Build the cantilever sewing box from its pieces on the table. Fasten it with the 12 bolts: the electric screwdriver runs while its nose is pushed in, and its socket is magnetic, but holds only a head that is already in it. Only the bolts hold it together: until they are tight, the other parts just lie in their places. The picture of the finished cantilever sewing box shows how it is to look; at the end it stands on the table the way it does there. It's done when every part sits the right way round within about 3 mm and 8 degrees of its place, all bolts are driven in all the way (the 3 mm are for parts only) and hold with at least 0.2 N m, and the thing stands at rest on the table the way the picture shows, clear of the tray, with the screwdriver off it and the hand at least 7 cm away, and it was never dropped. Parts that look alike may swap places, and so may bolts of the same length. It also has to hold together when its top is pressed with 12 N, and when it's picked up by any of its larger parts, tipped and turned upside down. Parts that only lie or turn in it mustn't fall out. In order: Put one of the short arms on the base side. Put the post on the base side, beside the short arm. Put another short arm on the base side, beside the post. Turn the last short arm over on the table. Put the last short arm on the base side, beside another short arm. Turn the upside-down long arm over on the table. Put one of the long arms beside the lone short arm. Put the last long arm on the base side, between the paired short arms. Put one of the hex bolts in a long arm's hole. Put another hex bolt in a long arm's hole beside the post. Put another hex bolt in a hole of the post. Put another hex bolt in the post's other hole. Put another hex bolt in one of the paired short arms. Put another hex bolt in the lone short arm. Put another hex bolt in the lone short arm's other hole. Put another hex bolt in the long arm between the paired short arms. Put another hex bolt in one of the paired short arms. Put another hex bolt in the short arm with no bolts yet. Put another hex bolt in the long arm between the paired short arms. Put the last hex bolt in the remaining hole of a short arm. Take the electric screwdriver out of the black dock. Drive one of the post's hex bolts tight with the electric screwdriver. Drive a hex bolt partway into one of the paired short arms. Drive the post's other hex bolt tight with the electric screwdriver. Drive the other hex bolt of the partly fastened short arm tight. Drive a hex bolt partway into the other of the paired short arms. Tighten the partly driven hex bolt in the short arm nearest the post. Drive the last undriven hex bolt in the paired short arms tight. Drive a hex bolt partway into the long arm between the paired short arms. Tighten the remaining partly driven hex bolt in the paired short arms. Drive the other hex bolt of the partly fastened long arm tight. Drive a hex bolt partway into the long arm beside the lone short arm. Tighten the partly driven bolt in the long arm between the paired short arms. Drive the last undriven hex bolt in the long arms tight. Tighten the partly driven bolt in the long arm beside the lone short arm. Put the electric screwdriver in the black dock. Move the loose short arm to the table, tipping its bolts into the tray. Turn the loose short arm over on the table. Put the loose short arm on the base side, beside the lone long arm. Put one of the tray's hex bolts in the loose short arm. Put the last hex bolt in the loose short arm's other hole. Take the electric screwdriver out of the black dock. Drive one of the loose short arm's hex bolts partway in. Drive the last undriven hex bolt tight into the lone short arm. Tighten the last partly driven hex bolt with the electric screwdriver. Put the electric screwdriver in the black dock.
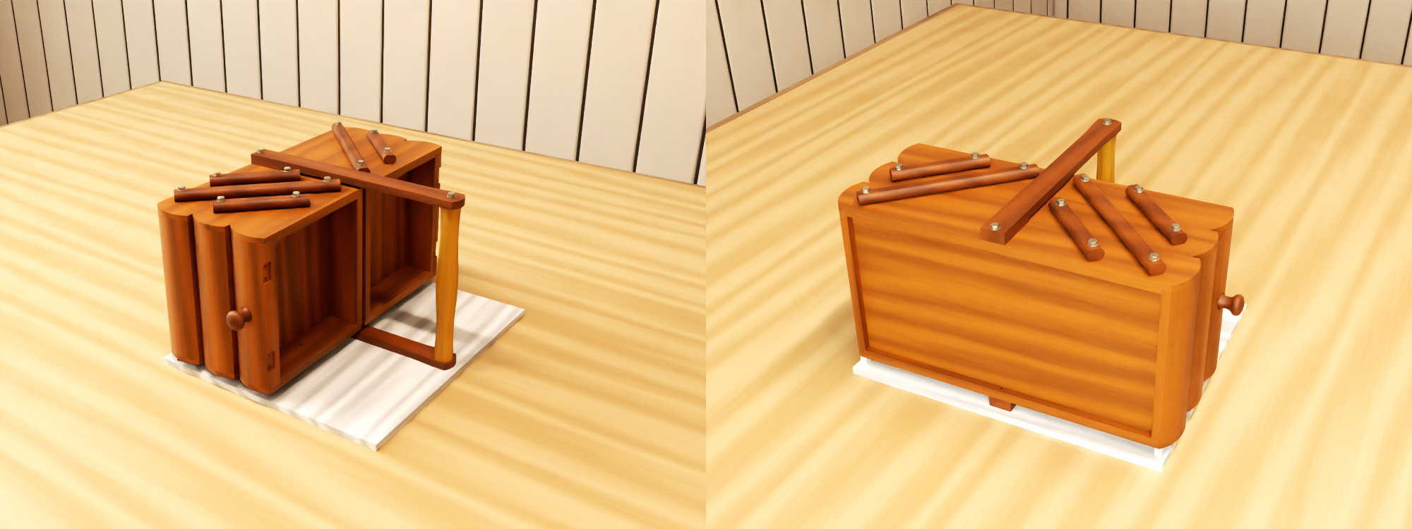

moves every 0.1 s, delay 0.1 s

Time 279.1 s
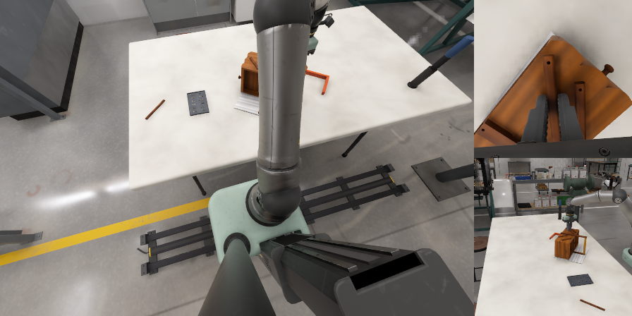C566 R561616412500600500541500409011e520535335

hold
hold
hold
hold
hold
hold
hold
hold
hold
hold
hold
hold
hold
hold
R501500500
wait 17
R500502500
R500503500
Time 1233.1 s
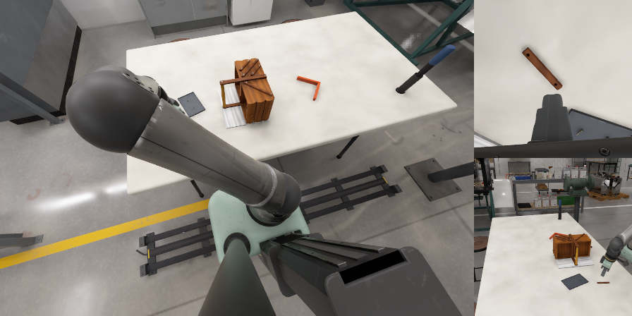C566 R436648363511598518412501548000e464540286

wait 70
R500500500500500500540
R500500498499496501540
R501501496497492502540
R502501493495487503500
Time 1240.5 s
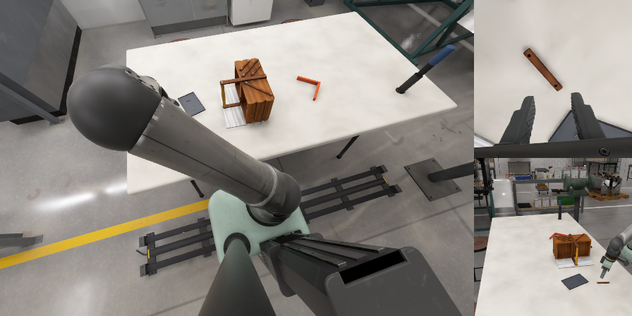C566 R436648361508598516408501540056e465538287

R502501491493482503500
R503501490492480503500
R503502490492480502500
R503502491493482501500
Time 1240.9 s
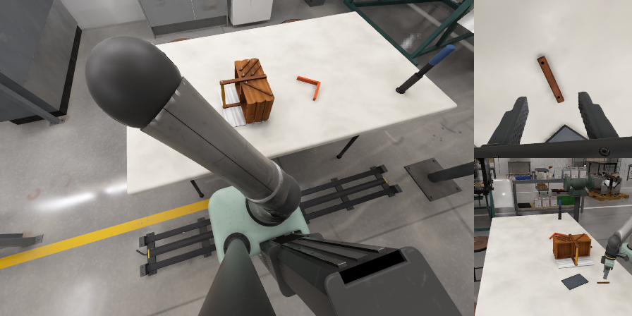C566 R437649357501600506401500512056e473534293

R503502492494485501500
R503503494495489501500
R502503495496492500500
hold
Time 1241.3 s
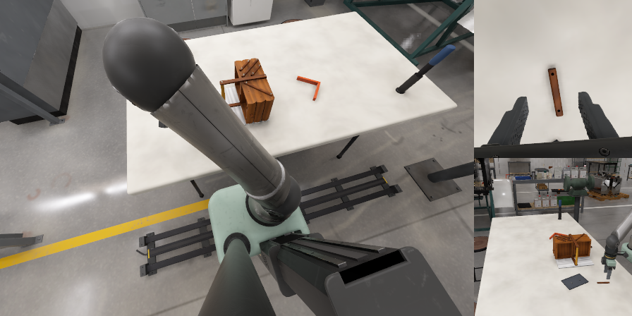C566 R438650355500600499400500496056e475533297

R500500499500499500500
hold
hold
hold
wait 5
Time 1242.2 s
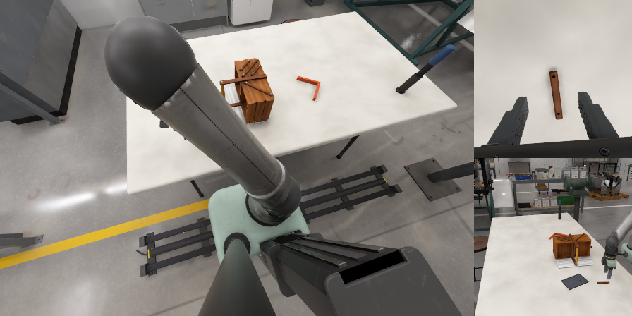C566 R439650355500600500400500496056e476533297

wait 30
R500500501498500500467
R499501503494500500500
R499503505490499499500
R499504506484499499500
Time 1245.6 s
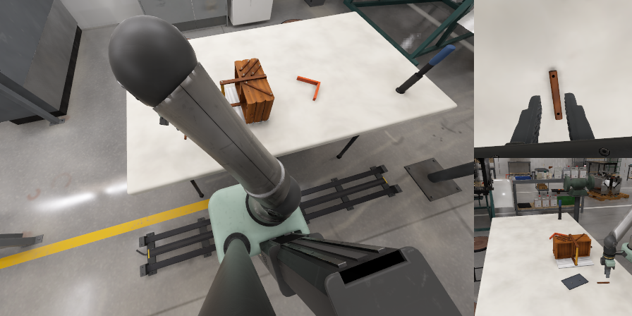C566 R438651356501599488400500495023e475535302

R499504508479499499500
R499505511474499499500e489534545
R498506511472499499500
R498507512472499498500
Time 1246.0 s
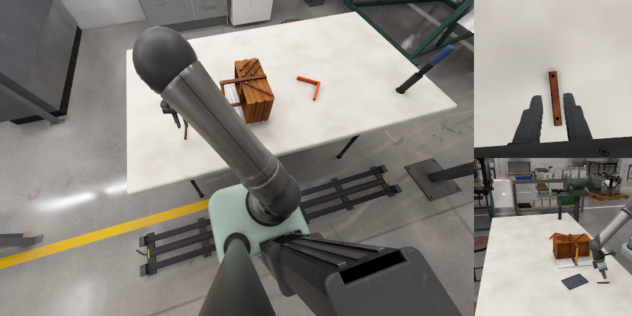C566 R438652360503590457400500494023e471548320

R498507511474499498500
R498509510478499499500
R499511508483500499500
R500514504489500499500
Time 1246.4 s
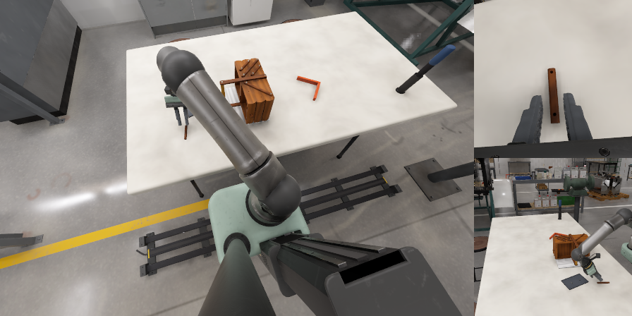C566 R437657365506569428400501492023e470569337

R501515501494500500500
R500513501
R500510501
R499505500500500500500
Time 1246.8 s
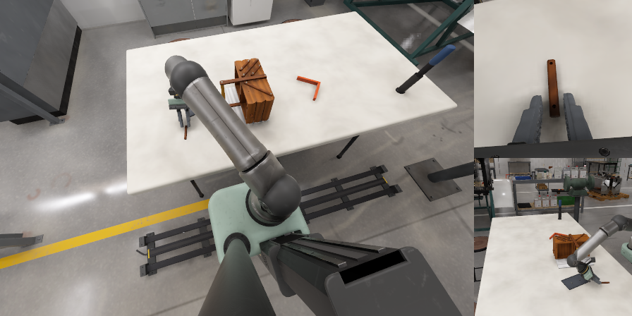C566 R437662366506567426400501492023e469575341

hold
R500500500
hold
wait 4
R500500500500500500497
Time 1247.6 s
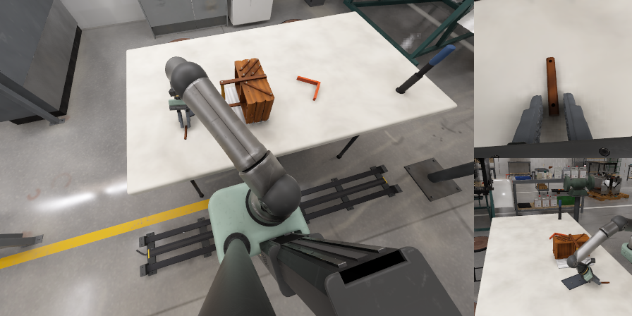C566 R437662366506567426400501492023e469576341

R500500500500500500496
hold
R500500500500500500497
hold
